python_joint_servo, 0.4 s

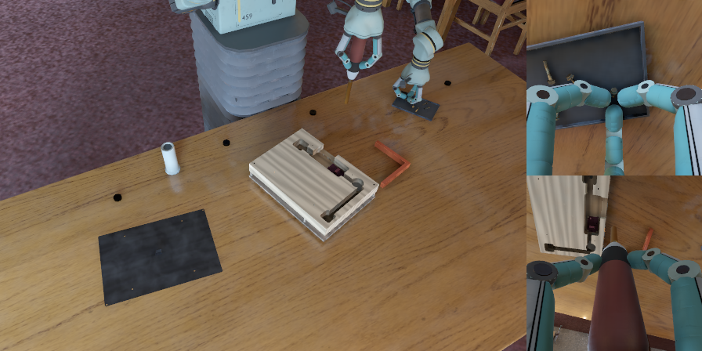R joints 124 -4 -109 58 -86 110 118, 524 66 374, 1 1 -100, 11 99 1, 26, tips 0 -22 145, 22 11 146, -14 9 143. L joints 54 75 -74 103 -129 87 -129, 392 467 5, -1 0 -100, -65 -76 1, 10, tips 0 13 132, 11 -6 132, -11 -7 133. Torso joints 331. Base. Camera 1208 -555 1002, -56 30 -77, 45 89 1
right.servo_j([2.156, -0.075, -1.903, 1.016, -1.509, 1.925, 2.058])
right.gripper.move(0.026)
right.move_thumb(0.000, -0.022, 0.145)
right.move_index(0.022, 0.011, 0.146)
right.move_middle(-0.014, 0.009, 0.143)
left.servo_j([0.937, 1.316, -1.291, 1.790, -2.244, 1.523, -2.244])
left.gripper.move(0.010)
left.move_thumb(0.000, 0.013, 0.132)
left.move_index(0.011, -0.006, 0.132)
left.move_middle(-0.011, -0.007, 0.133)
torso.move(0.331)
base.move(0.000, 0.000, 0.000)

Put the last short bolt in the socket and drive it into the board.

right.servo_j([2.158, -0.076, -1.903, 1.014, -1.508, 1.928, 2.056])
right.gripper.move(0.011)
right.move_thumb(-0.002, 0.001, 0.133)
right.move_index(-0.007, -0.008, 0.125)
right.move_middle(0.011, -0.007, 0.124)
left.servo_j([0.932, 1.312, -1.292, 1.787, -2.245, 1.515, -2.239])
left.move_index(0.011, -0.007, 0.132)
left.move_middle(-0.011, -0.007, 0.132)
